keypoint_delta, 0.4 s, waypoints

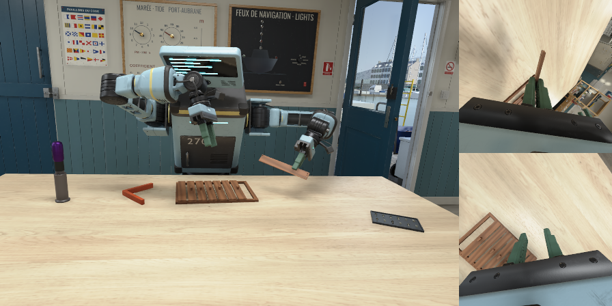R -55 194 944, 29 90 -34, -38 -22 -90, 34. L 271 312 1100, -49 72 -49, -33 -67 -66, 4. Base. Camera 1194, 1 23 97, 100 -4 0

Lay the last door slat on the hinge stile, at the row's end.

R524517535452498441460466451 L453498440462491538446477542 B500500500
